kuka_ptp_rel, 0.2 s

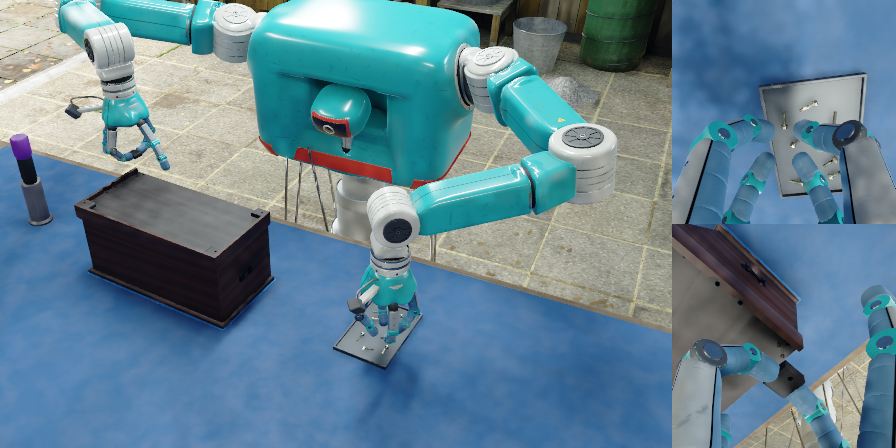R joints 78 85 -60 124 105 -88 -116, 380 -304 181, 0 7 -100, -99 11 0, 14, tips 0 -14 110, 76 0 122, 0 13 110, -76 0 122. L joints 79 60 -78 101 -91 80 1, 478 249 54, 0 0 -100, 56 -83 0, 24, tips 0 19 123, 18 0 123, 0 -19 123, -19 0 123. Torso joints 350. Base. Camera 1286 546 837, -75 -36 -56, -43 90 0

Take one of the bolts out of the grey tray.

R: PTP_REL {A1 -1.65, A2 -1.43, A3 -0.91, A4 0.29, A5 -2.33, A6 1.42, A7 -1.04}
R: GRIP(0.0)
L: PTP_REL {A1 -0.01, A2 -0.05, A3 -0.01, A4 -0.07, A5 0.00, A6 -0.01, A7 -0.03}
